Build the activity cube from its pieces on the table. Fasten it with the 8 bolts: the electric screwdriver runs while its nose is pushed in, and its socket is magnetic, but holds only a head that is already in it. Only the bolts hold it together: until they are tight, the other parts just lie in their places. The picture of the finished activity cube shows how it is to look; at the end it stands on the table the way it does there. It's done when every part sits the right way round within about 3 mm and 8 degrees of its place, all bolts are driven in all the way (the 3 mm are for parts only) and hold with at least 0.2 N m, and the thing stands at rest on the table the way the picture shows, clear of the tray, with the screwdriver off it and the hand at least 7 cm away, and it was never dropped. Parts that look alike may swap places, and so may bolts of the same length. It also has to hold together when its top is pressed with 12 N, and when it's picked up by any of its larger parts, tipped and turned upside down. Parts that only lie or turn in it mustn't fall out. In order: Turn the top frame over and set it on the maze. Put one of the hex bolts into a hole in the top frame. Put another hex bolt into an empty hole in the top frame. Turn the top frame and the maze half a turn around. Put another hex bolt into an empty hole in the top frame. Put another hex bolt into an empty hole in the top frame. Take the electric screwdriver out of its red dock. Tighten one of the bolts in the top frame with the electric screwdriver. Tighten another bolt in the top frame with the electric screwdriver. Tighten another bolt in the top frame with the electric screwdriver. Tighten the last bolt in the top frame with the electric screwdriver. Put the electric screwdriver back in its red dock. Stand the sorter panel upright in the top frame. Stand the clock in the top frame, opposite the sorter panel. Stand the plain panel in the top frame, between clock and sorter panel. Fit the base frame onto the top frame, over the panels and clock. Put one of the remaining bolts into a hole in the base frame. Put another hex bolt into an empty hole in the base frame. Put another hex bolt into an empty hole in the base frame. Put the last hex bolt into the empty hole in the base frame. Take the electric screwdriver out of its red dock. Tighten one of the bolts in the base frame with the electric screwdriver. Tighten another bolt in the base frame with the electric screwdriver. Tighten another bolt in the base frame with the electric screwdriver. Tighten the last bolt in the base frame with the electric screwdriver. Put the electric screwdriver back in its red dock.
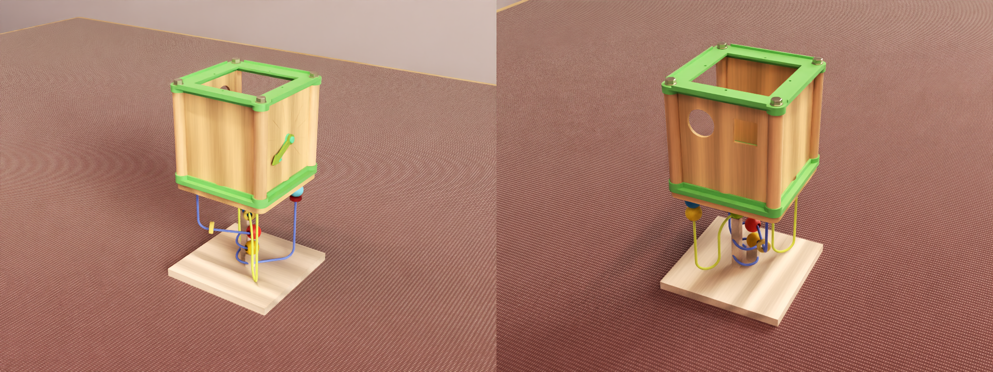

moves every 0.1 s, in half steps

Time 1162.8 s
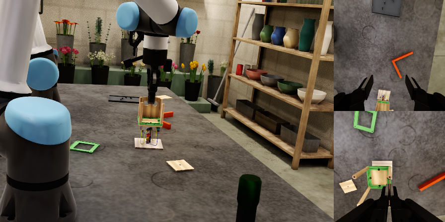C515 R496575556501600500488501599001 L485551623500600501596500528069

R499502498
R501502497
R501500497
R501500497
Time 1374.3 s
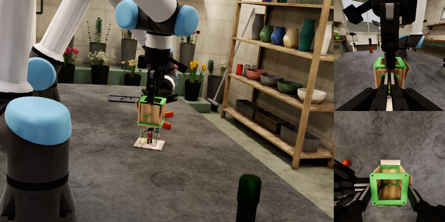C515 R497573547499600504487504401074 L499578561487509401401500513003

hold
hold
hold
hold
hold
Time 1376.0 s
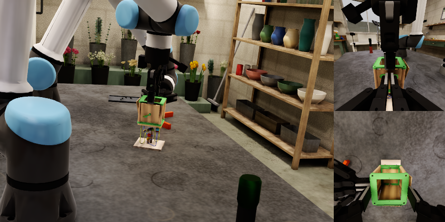C515 R497573548499600503487503401074 L499578561487509401401500513004

R500500504498500501500
R500500504498500501500
R499500503498500501500
R501500502498500501500
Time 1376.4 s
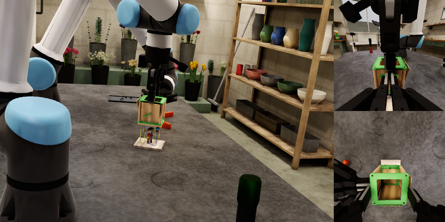C515 R497573549499600501487501401074 L499578561487509401401500513004

R500502500498500501500
R500502500496500502500
R501502502496500500500
R500504500494500501500
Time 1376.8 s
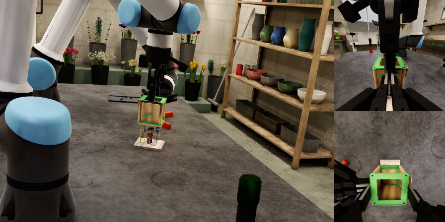C515 R497573549499600499487499401074 L499578561487509401401500513003

R500504500
R500504500
hold
L499500498
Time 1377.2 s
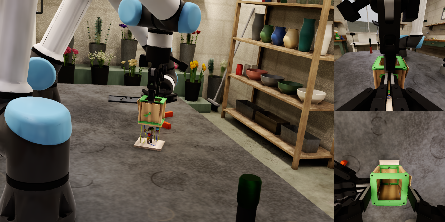C515 R497572549498600498487497401074 L499578561487509401401500513003

hold
L498498496
hold
L500500496
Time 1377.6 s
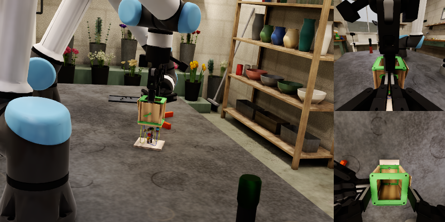C515 R497572549498600497487497401074 L499578560487509401401500513004

hold
L500502496
hold
hold
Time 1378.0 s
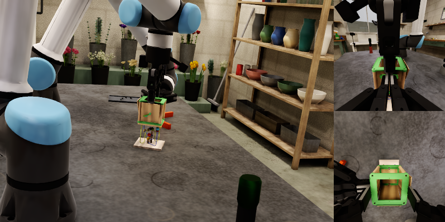C515 R497573549498600497487497401074 L499578560487509401401500513002

L499500498
L500500500
L500500504
L501500511500500500497
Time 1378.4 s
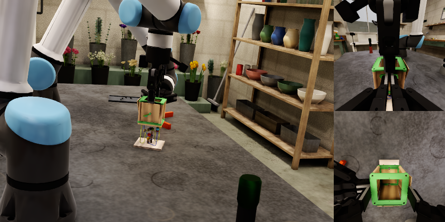C515 R497573549498600497487496401074 L499578560487509401401500513004

R499502498 L504498516500500500503
R500502496 L503498519
R499504494503500501500 L502500521
L502500521
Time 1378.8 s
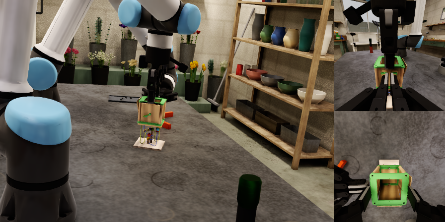C515 R497573548498600498487498401074 L500578564487509401401500513003

R501504497500500500500 L502500517
R499504498 L501500511
R499504498
hold
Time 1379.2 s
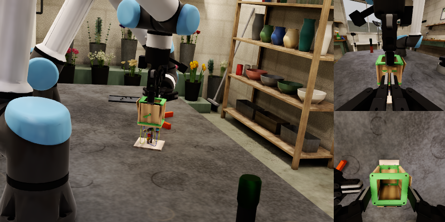C515 R497573548499600499487499401074 L500578567487509401401500513003

hold
hold
hold
hold
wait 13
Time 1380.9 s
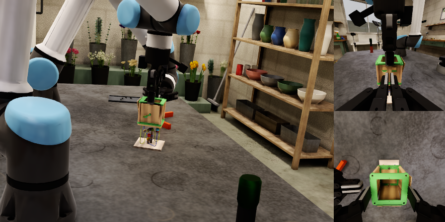C515 R497573548499600499487499401074 L500578567487509401401500513003

hold
hold
hold
hold
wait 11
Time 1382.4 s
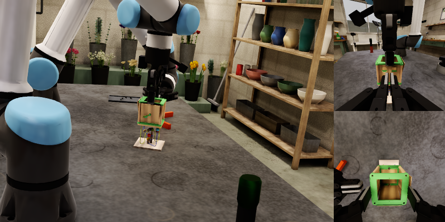C515 R497573548499600499487499401074 L500578567487509401401500513003

hold
hold
hold
hold
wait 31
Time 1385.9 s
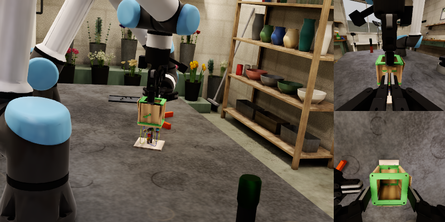C515 R497573548499600499487499401074 L500578567487509401401500513003

hold
hold
hold
hold
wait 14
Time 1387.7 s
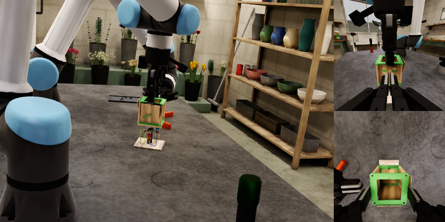C515 R497573548499600499487499401074 L500578567487509401401500513003

hold
hold
hold
hold
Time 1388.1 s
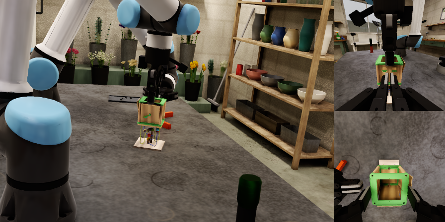C515 R497573548499600499487499401074 L500578567487509401401500513003

hold
hold
hold
hold
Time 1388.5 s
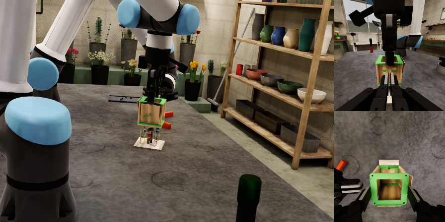C515 R497573548499600499487499401074 L500578567487509401401500513003

hold
hold
hold
hold
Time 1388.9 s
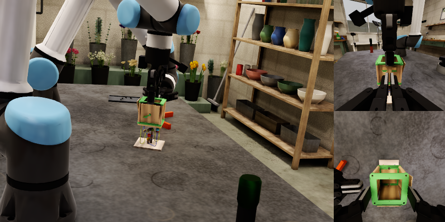C515 R497573548499600499487499401074 L500578567487509401401500513003

hold
hold
hold
hold
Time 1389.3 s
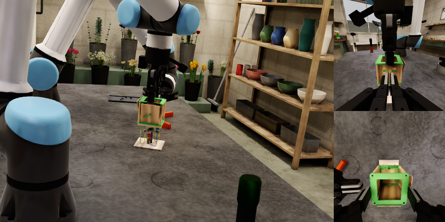C515 R497573548499600499487499401074 L500578567487509401401500513003

hold
hold
hold
hold
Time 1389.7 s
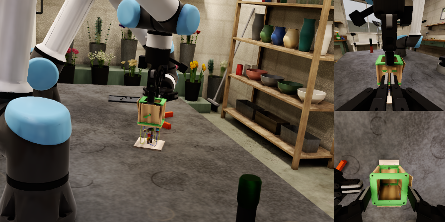C515 R497573548499600499487499401074 L500578567487509401401500513003

hold
hold
hold
hold
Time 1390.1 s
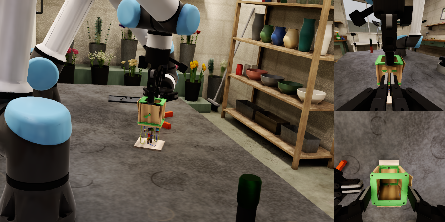C515 R497573548499600499487499401074 L500578567487509401401500513003

hold
hold
hold
hold
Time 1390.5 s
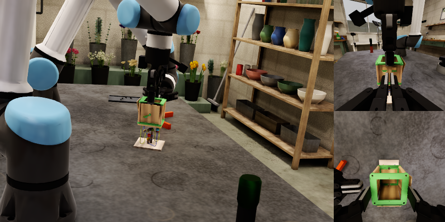C515 R497573548499600499487499401074 L500578567487509401401500513003

hold
hold
hold
hold
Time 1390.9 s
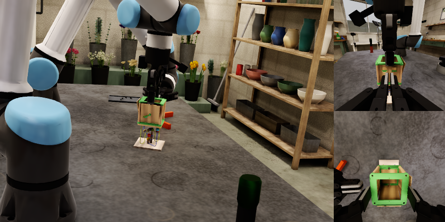C515 R497573548499600499487499401074 L500578567487509401401500513003

hold
hold
hold
hold
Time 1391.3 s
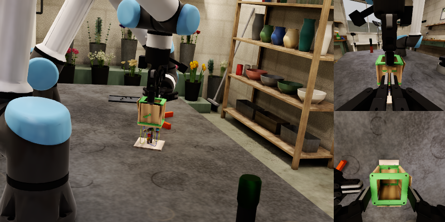C515 R497573548499600499487499401074 L500578567487509401401500513003

hold
hold
hold
hold
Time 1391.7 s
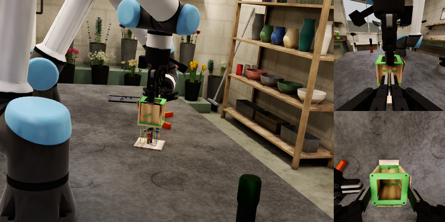C515 R497573548499600499487499401074 L500578567487509401401500513003

hold
hold
hold
hold
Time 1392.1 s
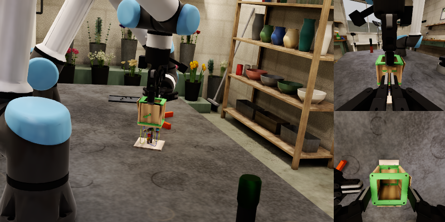C515 R497573548499600499487499401074 L500578567487509401401500513003

hold
hold
hold
hold
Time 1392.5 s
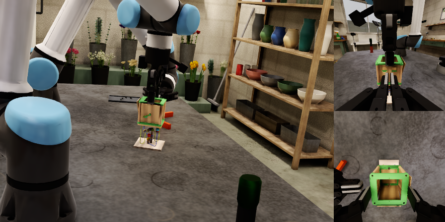C515 R497573548499600499487499401074 L500578567487509401401500513003

hold
hold
hold
hold
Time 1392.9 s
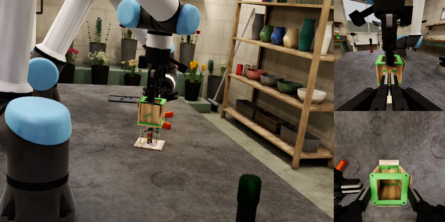C515 R497573548499600499487499401074 L500578567487509401401500513003

hold
hold
hold
hold
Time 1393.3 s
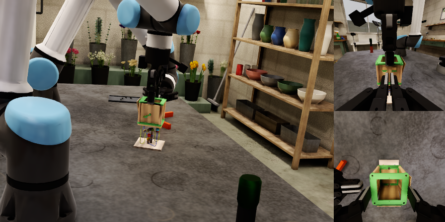C515 R497573548499600499487499401074 L500578567487509401401500513003

hold
hold
hold
hold
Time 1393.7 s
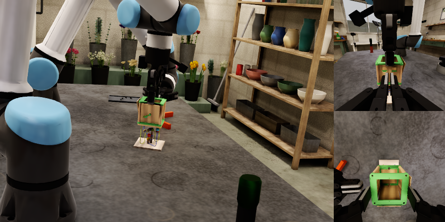C515 R497573548499600499487499401074 L500578567487509401401500513003

hold
hold
hold
hold
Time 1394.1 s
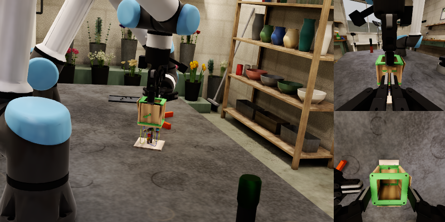C515 R497573548499600499487499401074 L500578567487509401401500513003

hold
hold
hold
hold
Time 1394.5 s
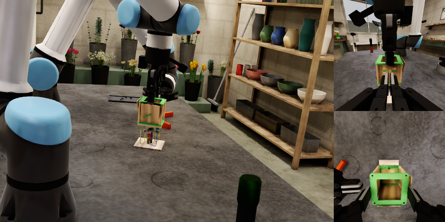C515 R497573548499600499487499401074 L500578567487509401401500513003

hold
hold
hold
hold
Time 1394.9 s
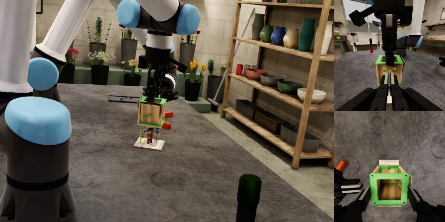C515 R497573548499600499487499401074 L500578567487509401401500513003

hold
hold
hold
hold
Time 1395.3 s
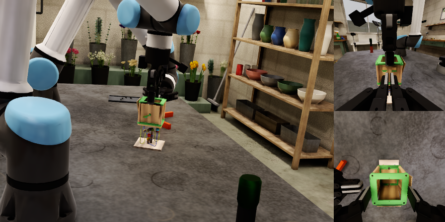C515 R497573548499600499487499401074 L500578567487509401401500513003

hold
hold
hold
hold
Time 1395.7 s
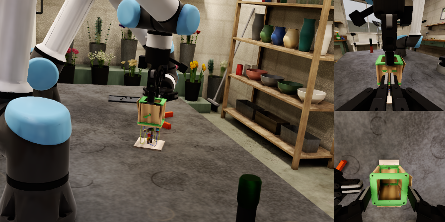C515 R497573548499600499487499401074 L500578567487509401401500513003

hold
hold
hold
hold
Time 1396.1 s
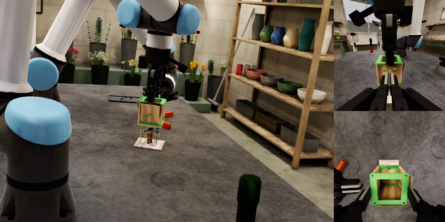C515 R497573548499600499487499401074 L500578567487509401401500513003

hold
hold
hold
hold
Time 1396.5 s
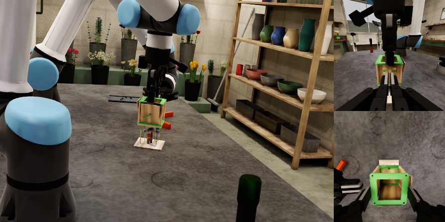C515 R497573548499600499487499401074 L500578567487509401401500513003

hold
hold
hold
hold
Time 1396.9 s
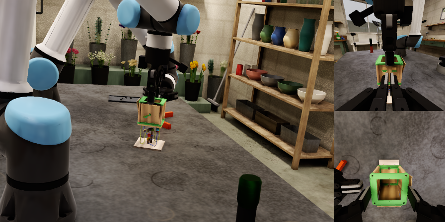C515 R497573548499600499487499401074 L500578567487509401401500513003

hold
hold
hold
hold
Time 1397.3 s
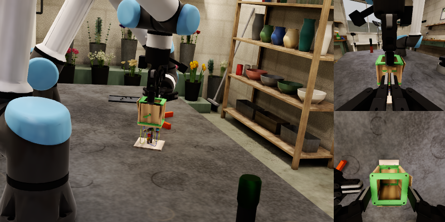C515 R497573548499600499487499401074 L500578567487509401401500513003

hold
hold
hold
hold
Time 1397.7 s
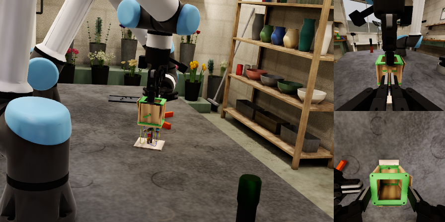C515 R497573548499600499487499401074 L500578567487509401401500513003

hold
hold
hold
hold
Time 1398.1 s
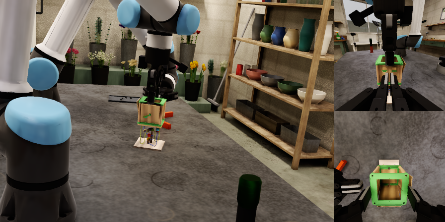C515 R497573548499600499487499401074 L500578567487509401401500513003

hold
R499504498500502500500
R500504500500508500500
R502502499498516501500
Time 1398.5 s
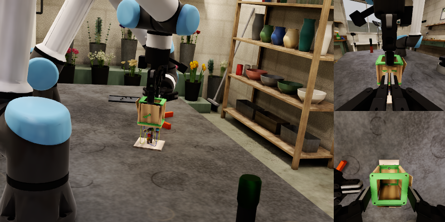C515 R497573548499600499485499401074 L500578567487509401401500513003

R502502499500528500500
R499502498500540500500
R497504499501546502500
R500504500501550502500
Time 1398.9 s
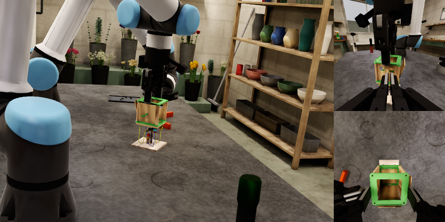C515 R497573548499600500460499408074 L500578567487509401401500513003

R501504502501552502500
R500504500501552502500
R500504500501552502500
R500504500501552502500
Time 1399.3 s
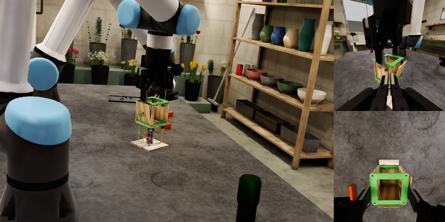C515 R498573548498600501429499429074 L500578567487509401401500513003

R500504500501552502500
R500504500501554502500
R498502501501552502500
R497502499501552502500
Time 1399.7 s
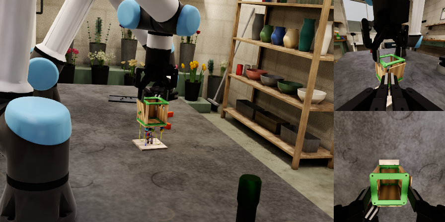C515 R498573548499600501410499457074 L500578567487509401401500513003

R499504498501552502500
R500504500501550502500
R500504500501548502500
R498502501501542502500
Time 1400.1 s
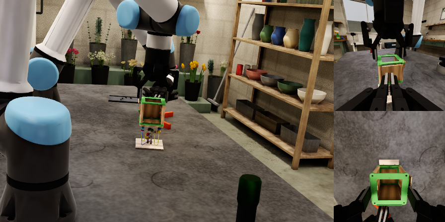C515 R498573548499600502400499492074 L500578567487509401401500513003

R498502501501530502500
R498502501501518502500
R500502500500508500500
hold
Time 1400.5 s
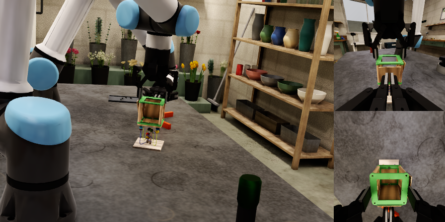C515 R497573548499600502401499511074 L500578567487509401401500513003

hold
hold
hold
hold
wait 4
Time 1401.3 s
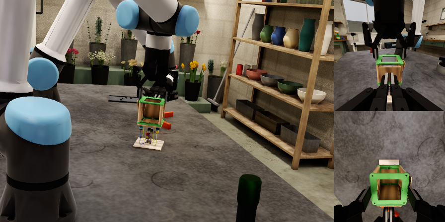C515 R497573548499600502401499511074 L500578567487509401401500513003

hold
hold
hold
hold
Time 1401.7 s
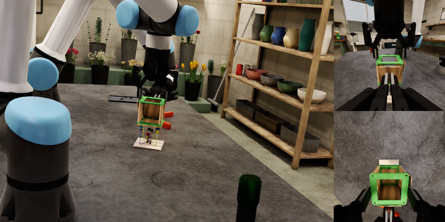C515 R497573548499600502401499511074 L500578567487509401401500513003

hold
hold
hold
hold
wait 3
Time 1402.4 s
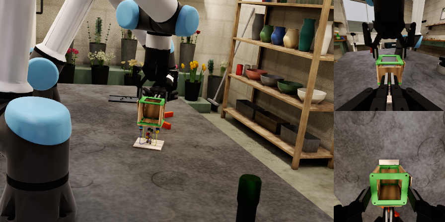C515 R497573548499600502401499512074 L500578567487509401401500513003

hold
hold
hold
hold
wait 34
